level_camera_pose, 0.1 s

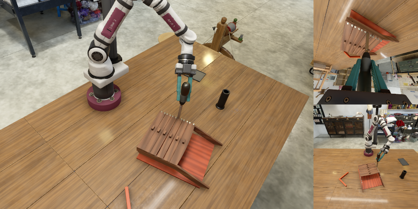R 161 623 642, -1 71 -71, 100 1 -1, 29. Camera 829, 6 72 69, 100 -8 0
R540656411499571429600501499029

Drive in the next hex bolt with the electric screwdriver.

R540656411499571430600500499000
